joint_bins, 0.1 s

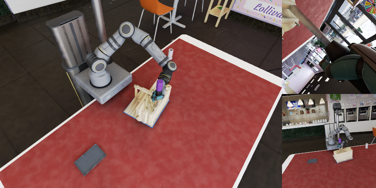R joints -74 49 -57 96 -42 73 27, 460 26 257, -35 -93 -13, 94 -34 -10, 0, tips 31 55 85, 16 28 62, 5 28 61. Torso joints 515. Base. Camera 761 -390 946, -40 46 -79, 74 67 1

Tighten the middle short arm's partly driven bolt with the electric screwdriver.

128 128 128 127 128 129 127 0 128 128 128 128 128 128 128 128 128 128 128 128 128
